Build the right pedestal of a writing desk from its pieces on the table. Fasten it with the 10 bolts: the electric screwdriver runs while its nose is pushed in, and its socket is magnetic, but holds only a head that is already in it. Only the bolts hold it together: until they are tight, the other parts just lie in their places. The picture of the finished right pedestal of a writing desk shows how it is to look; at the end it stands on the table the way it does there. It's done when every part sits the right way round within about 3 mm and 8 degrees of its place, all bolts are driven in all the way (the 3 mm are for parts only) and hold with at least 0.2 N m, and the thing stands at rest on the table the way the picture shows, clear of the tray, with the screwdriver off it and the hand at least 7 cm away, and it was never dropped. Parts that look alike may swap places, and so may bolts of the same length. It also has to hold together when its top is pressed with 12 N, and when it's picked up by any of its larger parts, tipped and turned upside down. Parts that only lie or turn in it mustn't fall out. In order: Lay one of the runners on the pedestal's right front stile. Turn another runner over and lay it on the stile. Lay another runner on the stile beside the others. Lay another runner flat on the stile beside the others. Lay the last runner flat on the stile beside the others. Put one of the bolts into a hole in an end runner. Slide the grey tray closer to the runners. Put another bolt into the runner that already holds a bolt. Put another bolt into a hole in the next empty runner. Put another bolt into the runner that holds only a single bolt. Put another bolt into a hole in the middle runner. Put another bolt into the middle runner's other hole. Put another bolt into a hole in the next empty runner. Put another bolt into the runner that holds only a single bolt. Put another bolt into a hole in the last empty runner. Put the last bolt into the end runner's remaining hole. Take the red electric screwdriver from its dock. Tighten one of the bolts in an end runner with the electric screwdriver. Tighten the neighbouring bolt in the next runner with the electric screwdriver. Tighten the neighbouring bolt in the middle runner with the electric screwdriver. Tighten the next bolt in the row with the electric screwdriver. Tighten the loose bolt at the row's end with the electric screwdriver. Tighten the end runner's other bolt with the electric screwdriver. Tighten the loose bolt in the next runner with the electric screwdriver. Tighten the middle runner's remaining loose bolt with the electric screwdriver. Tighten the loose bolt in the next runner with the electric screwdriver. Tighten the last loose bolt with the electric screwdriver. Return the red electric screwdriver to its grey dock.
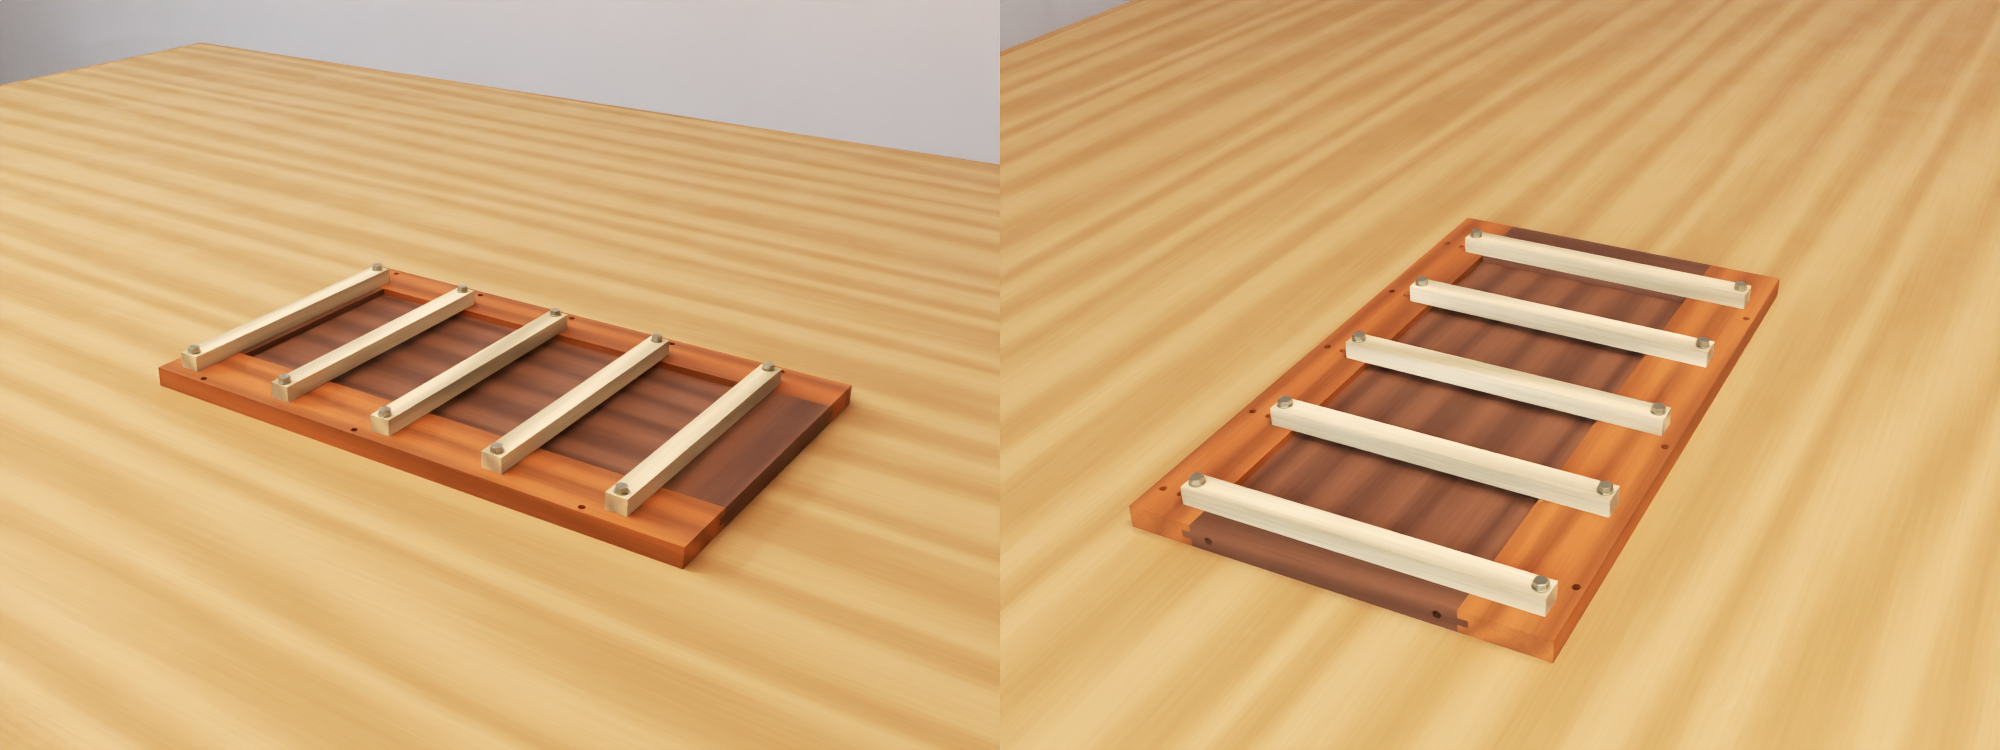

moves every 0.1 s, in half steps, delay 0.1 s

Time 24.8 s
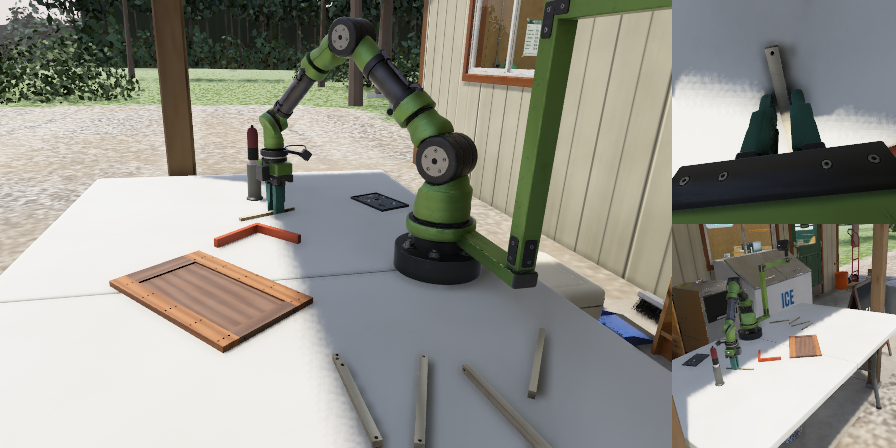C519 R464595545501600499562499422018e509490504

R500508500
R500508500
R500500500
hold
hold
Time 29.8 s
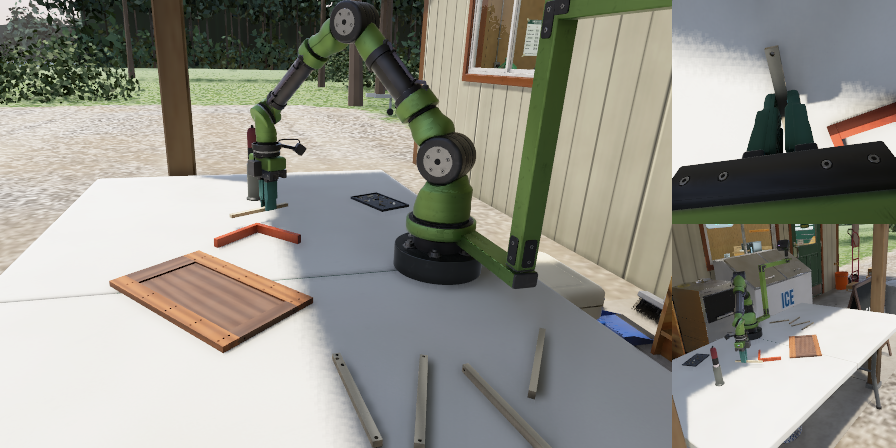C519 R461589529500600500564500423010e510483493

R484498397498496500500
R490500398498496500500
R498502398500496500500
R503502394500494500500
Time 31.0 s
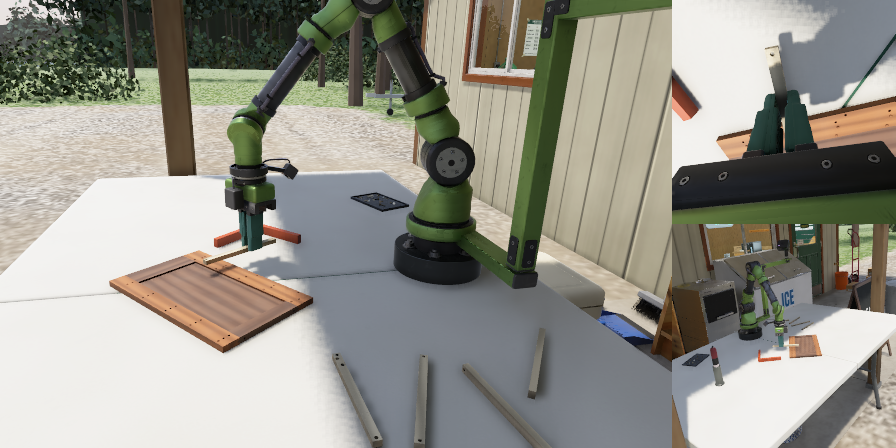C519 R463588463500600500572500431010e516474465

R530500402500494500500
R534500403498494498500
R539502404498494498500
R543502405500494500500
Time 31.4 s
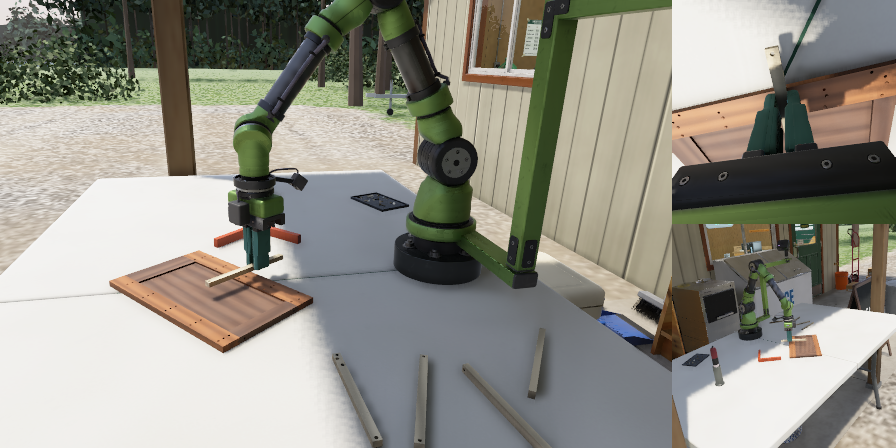C519 R469588441500600500575500433010e518473457

R543502409500494500500
R540506420498494500500
R530510439
R520512459500498500500
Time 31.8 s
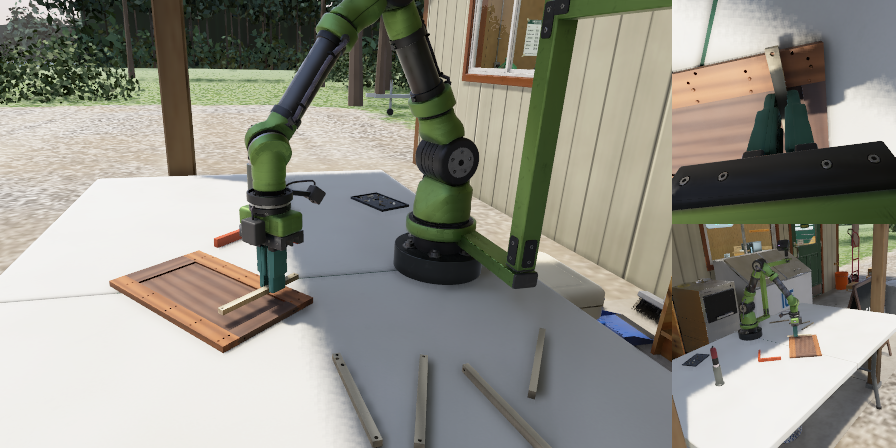C519 R478589422501600500577500437010e521473450

R511512478
R502508490
R499504496
hold
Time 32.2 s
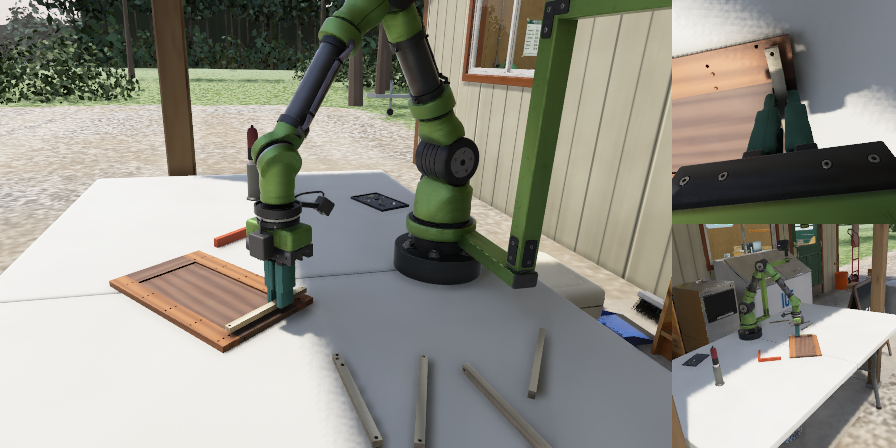C519 R481591416501600500578500437010e520474447

hold
hold
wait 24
R500504500
R498506500
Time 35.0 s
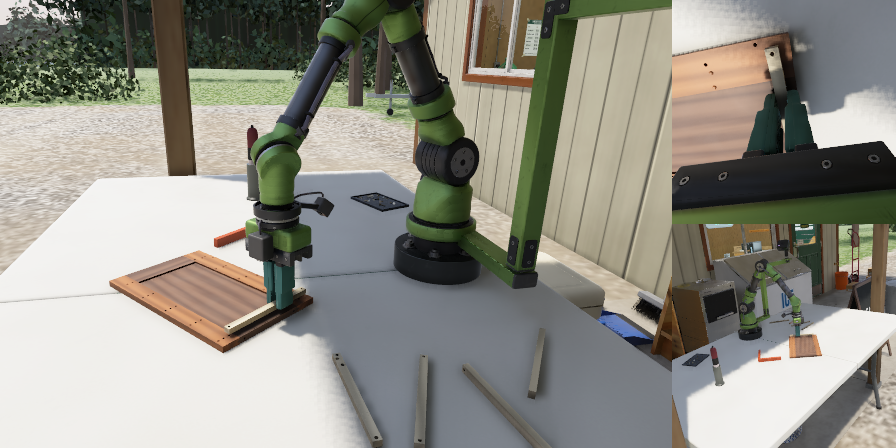C519 R481592416500600500578500437010e520474447

R498508500
R500508500
R500508500
R500512500
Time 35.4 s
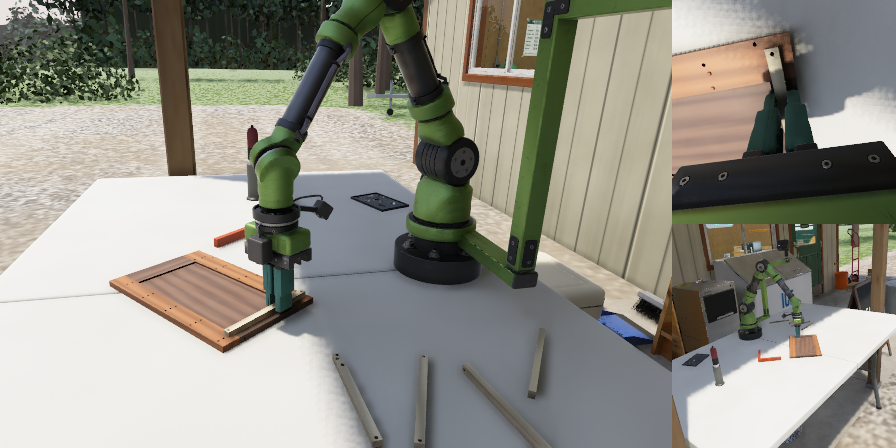C519 R481593416501600501578500437010e519475446

R500500500500500500500
hold
hold
hold
hold
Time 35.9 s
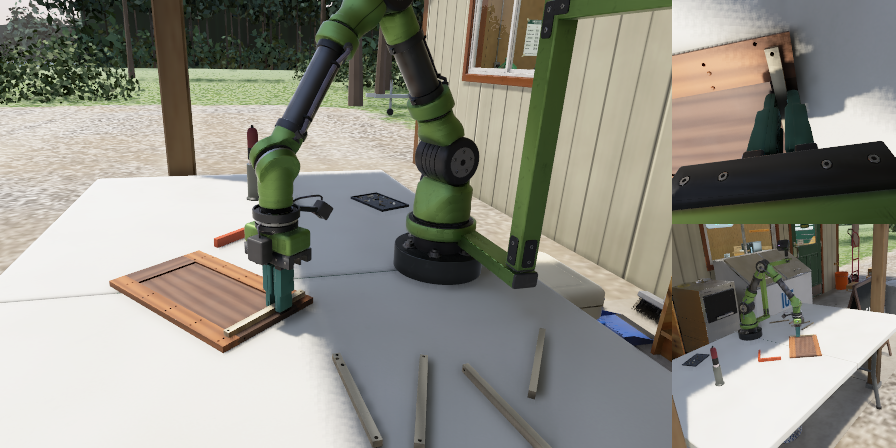C519 R481593416501600501578500437010e519475446

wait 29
R500496500
R500490500500502500500
R498484498500512500500
R499484496500526500500
R497488495500544500500
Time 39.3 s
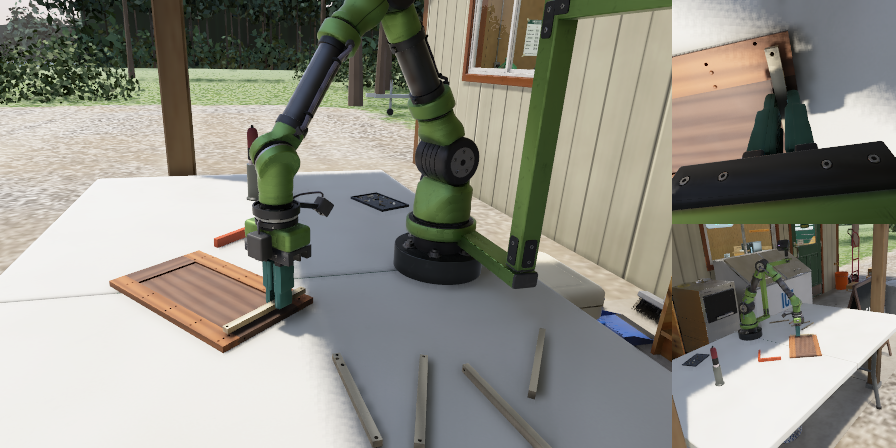C519 R481591416501600501576500435010e520474447

R495490495500558500500
R493494493500570500500
R494498491500576500500
R494500491500580500500
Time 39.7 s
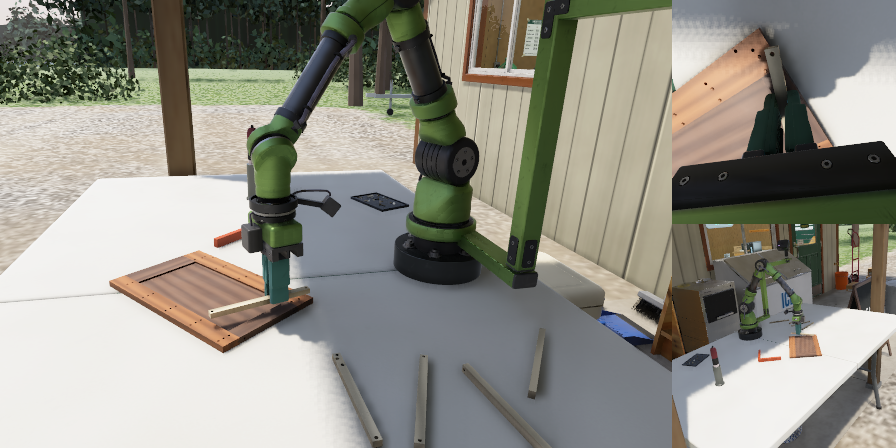C519 R480589415501600501543500410010e522474445

R494500491500580500500
R494500491500580500500
R493500493500580500500
R493500493500578500500
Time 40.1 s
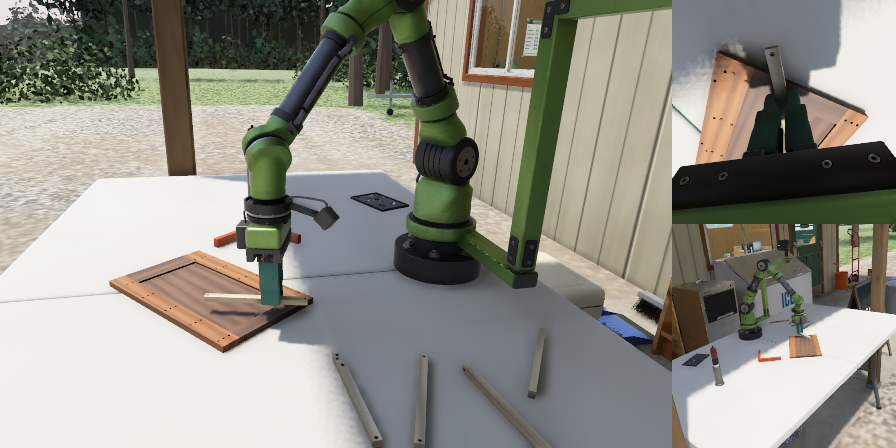C519 R478589413501600500485500401010e523475441

R493500493500578500500
R492500490500580500500
R491500492500580502500
R493500493500580502500
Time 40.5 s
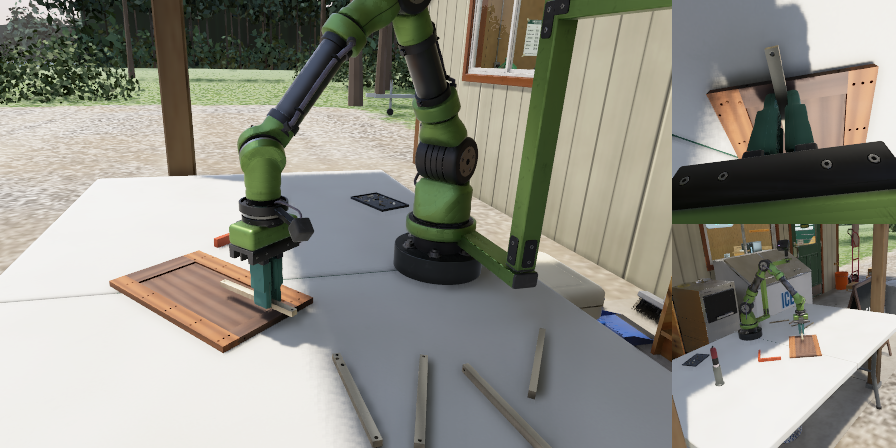C519 R477589411501600500433501426010e524476437

R494498491500580500500
R494498491500580500500
R493498493500580500500
R493500493500580500500
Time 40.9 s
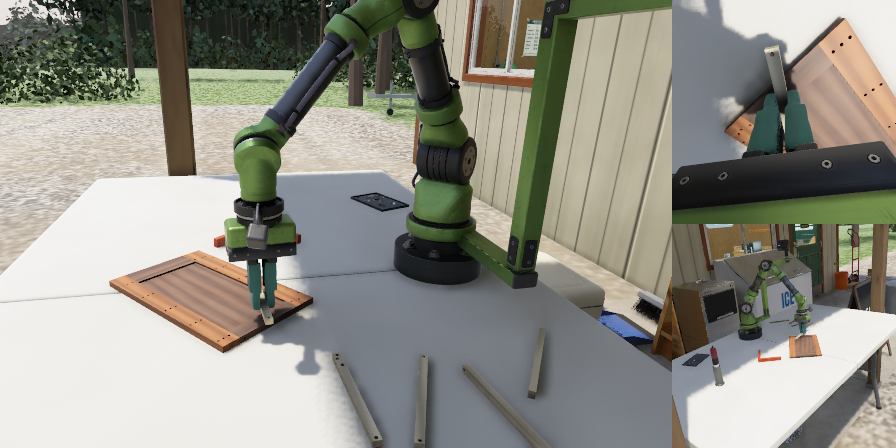C519 R475588409500600500403500477010e526477433

R494500491500580500500
R494502491500576500500
R493506493500570500500
R495508495500556500500
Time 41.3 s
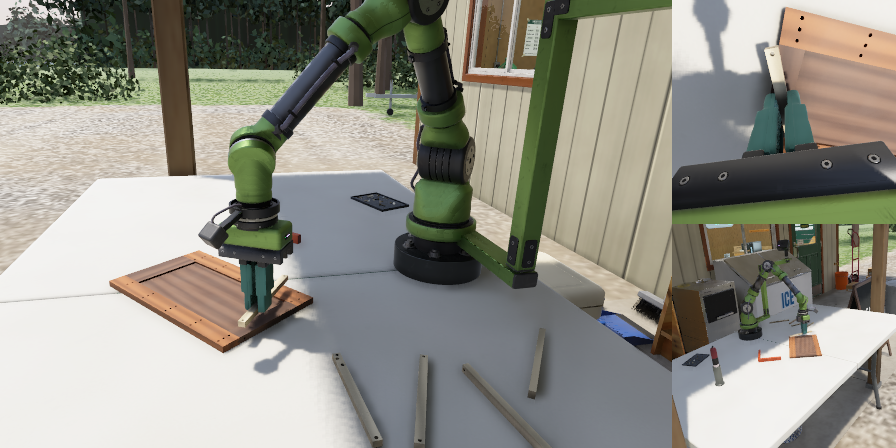C519 R474588407500600500406500534010e528479428

R496510497500540502500
R496512497500522502500
R498510498500508500500
hold
